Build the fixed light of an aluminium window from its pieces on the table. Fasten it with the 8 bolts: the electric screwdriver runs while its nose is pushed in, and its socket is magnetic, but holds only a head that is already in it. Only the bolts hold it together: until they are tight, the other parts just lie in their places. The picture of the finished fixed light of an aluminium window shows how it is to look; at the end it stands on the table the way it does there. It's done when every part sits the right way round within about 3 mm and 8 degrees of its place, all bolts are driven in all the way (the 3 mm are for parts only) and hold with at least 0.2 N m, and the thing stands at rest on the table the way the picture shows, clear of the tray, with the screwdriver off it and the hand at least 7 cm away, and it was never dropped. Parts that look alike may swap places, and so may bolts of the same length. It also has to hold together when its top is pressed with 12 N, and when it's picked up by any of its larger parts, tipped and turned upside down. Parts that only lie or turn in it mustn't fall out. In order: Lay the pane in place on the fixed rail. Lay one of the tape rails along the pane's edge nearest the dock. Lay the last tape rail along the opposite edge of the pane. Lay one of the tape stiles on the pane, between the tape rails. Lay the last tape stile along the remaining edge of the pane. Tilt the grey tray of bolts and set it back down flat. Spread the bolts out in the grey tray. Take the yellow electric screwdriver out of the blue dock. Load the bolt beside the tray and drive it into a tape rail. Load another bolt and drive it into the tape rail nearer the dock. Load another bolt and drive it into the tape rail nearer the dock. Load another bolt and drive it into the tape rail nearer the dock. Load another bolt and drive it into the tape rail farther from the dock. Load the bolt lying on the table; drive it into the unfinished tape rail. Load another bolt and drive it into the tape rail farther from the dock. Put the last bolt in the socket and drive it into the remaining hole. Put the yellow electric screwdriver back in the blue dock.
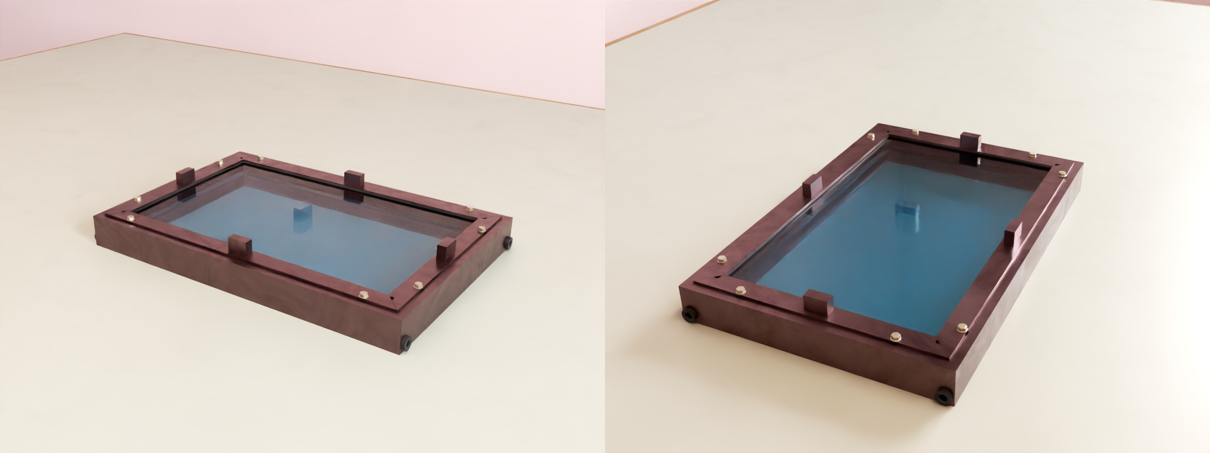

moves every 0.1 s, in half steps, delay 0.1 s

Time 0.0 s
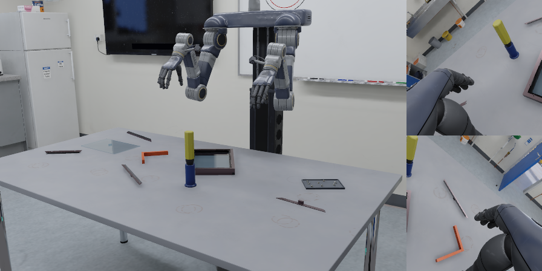C514 R465560753500600500441500419096t515488623i521606624m504606625r487607622l472604602e492577807 L559572678500600500559500580096t515512623i521394624m504394625r487393622l472396602e596580741

R501498502 L501498502
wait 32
Lm500503500
Li498500500m500520498r500513502l500503502
Li496500500m500547483r501546492l502524507
Li495500500m502556459r502561468l506556494
Lm502540454r502551450l507561465
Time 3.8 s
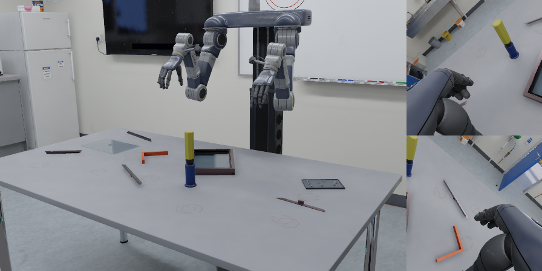C514 R465560753500600500441500419096t515488623i521606624m504606625r487607622l472604602e492577807 L559572678500600500559500580086t515512623i518395624m504429617r488424620l473410608e596580741

Li498500500m502516466r501521456l504539454
Lr501505475l502511464
Ll500500488
Lr501500496l501500497
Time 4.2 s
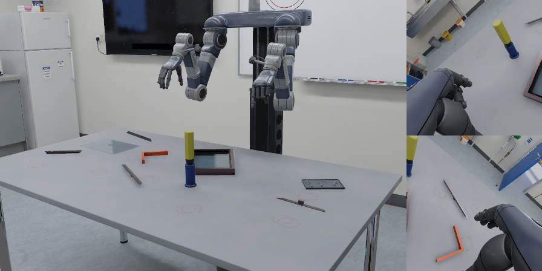C514 R465560753500600500441500419096t515488623i521606624m504606625r487607622l472604602e492577807 L559572678500600500559500580072t515512623i516395624m506456575r490460569l478462563e596580741

Lr500500498l501500498
hold
Ri499500500m500490500r500497501 Lr500500499
Ri497500500m500466493r500476499l501488505
Ri495500500m501445471r501442481l505457504 Ll500499499
Ri495500500m502450457r502440455l507437481
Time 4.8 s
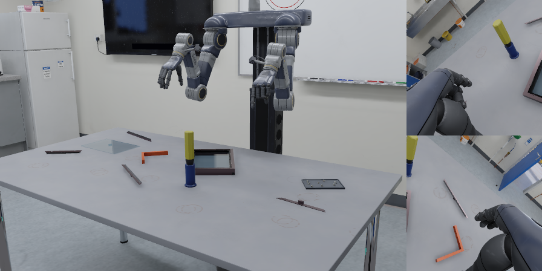C514 R465560753500600500441500419096t515488623i520606624m504593625r487600623l472602604e492577807 L559572678500600500559500580072t515512623i516395624m506456574r490460566l479462561e596580741

Rm502472461r502461450l505449456
Rm501492479l503477457
Rm501497492r501499488
Rm500500494l500501492
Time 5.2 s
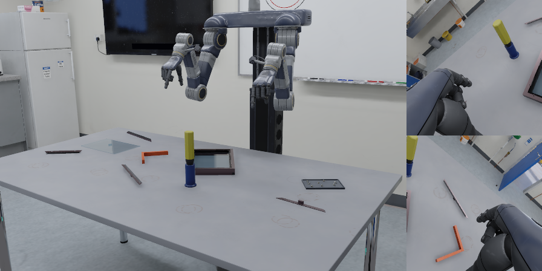C514 R465560753500600500441500419072t515488623i515605624m506544579r489540571l478538565e492577807 L559572678500600500559500580072t515512623i516395624m506456574r490460566l479461560e596580741

Rm500500496r501500498l500501497
Rr500500498l500501497
R495502507500502500500t500506502i500488502r500500496 L506500501500498500500t500494502i499506502
R483504517500506500500t500512501i500483498 L519500495500494500500t500488501i499511501
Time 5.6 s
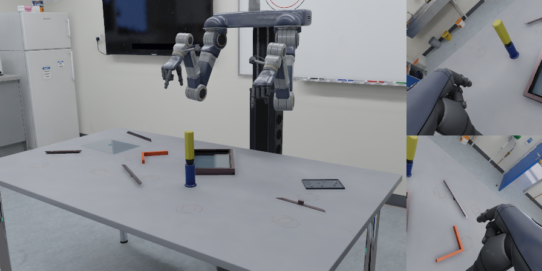C514 R465560753500600500441500419072t515488623i515605624m506544575r490540569l478539560e492577808 L559572678500600500559500580072t515512623i516395624m506456574r490460566l479461560e596580741

R469506531500510500500t500511501i500484496 L537500485500488500500i500512501
R452510548500516500500t500511500i500488488 L556502479500480500500t500489499i500511497
R436516561500522500500t500509495i501488485 L569504473500476500500t500492495i500511489
R429518567498524501500t500511489i501489488 L581504469498472501500t500489489i501513483
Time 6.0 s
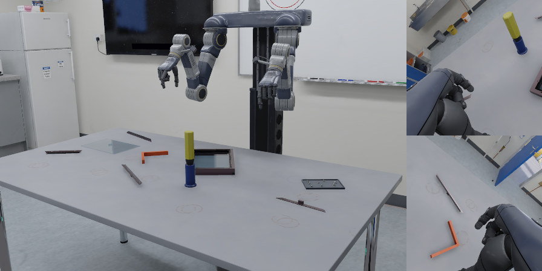C514 R459562759500600501435501424049t515500624i515585620m506544575r490540566l478540560e492578811 L566572675500600500552500586053t515500624i515408625m506456574r490460566l479461560e597580741

R427520569498524501500t500512483i501490494 L585504465497470500500t500488484i501511486
R427520569501524502500t500510486i501491499 L588504465499470498500t501490486i502510492
R427520569501524502500t501511492i501495500 L588504465500470500500t501488492i501510498
R426518567500526500500t501510497i500495500 L588504465500470500500t501490497i501506499
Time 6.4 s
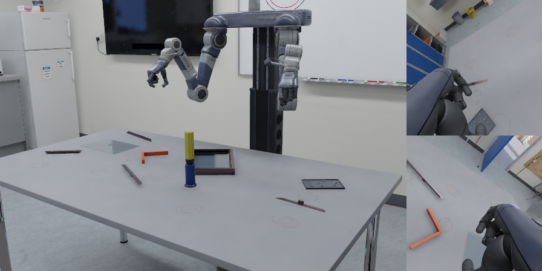C514 R440567776500600500421500439026t516516608i517570608m506544575r490540566l478540560e493580817 L587573667500600500529500596028t516484608i517426608m506456574r490460566l479461560e601580740

R426518567500526500500t501506499i500499499 L584504466499472498500t500495499i500505500
R423518567501524502500t500504498i501492497m500500498r500500498l501500499 L577504470499474498500i500503500
R423518567501524502500t501511496i503486493m500500497r500500497l500500497 L562500474500478500500i500503500
R429516562500524503500t502518493i504480490m500500497r500500497l501500497 L543500483500484500500t500499500
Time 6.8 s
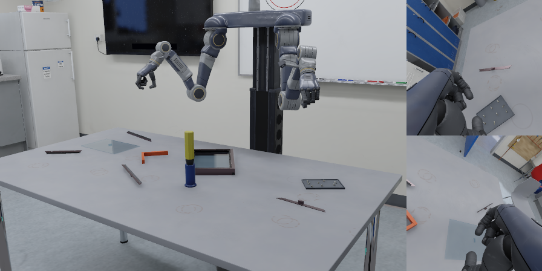C514 R426571788501600500412501453016t517524606i517567607m506544574r490540566l479540559e491579819 L603575660500600500511500599018t516477606i517432608m506456574r490460566l479461560e602579738

R443514553500520503500i502487494m500500497r500500497 L526500491499490498500t501496500
R459510542500514500500t500494503i498512506m500500502r500500502l500500502 L513500497t501498500
R476508528500508500500t499490504i497515507m500500502r500500502l500500502 Lt501496499i501505498m500500499r500500499l500500499
R490504513t499490505i497514506 Lt501493498i502509497m500500497r500500497l500500497
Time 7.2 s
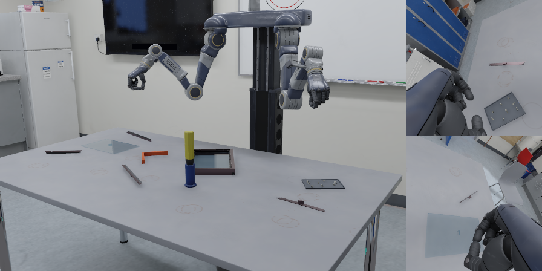C514 R413574800501600500406500466000t518538602i520553602m506544571r490540563l479540557e488578821 L609575657500600500503500600015t517474606i517433608m506456574r490460566l479461560e603578736

Ri499505502m500500502r500500502l500500501 L501498502t501491497i502509496l501500497
Lt500501501i499496502m500500501r500500501l500500501
Rt500499500m500500501 Ll500500502
hold
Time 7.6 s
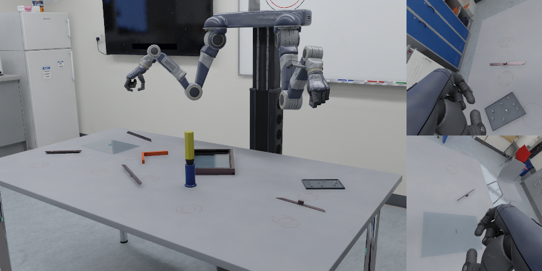C514 R411574801500600500405500467012t517528607i517567608m506543574r490540566l479540559e488578821 L609575657500600500503500600004t518468604i519441605m506456572r490460564l479461558e603578736

hold
hold
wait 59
B501499500
B508493500
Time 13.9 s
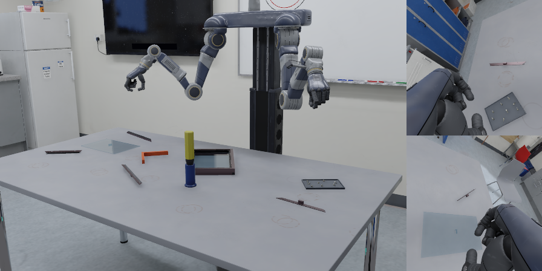C514 R411574801500600500406500467013t517527606i517567608m506543574r490540566l479540559e487578821 L609575657500600500503500600013t518473606i517433608m506456574r490460566l478461560e603578736

B520482500
B531472501
B538466501
B541464501
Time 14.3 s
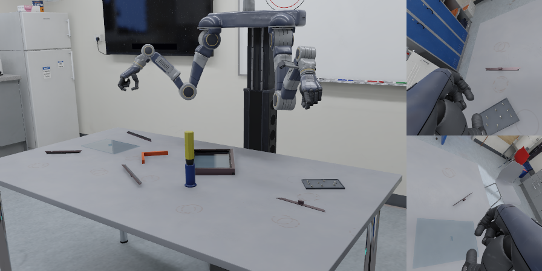C514 R400574798500600500406500467013t517527606i517567608m506543574r490540566l479540559e478578819 L598575655500600499503501600013t518473606i517433608m506456574r490460566l478461560e593578733

B539465500
B533470500
B524478501
B513488501
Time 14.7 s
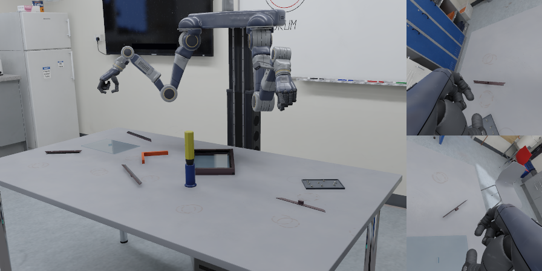C514 R376575793501600500406501467013t517527606i517567608m506543574r490540566l479540559e456578814 L574574650501600500503500600013t518473606i517433608m506456574r490460566l479461560e571578729

hold
hold
R506496501
hold
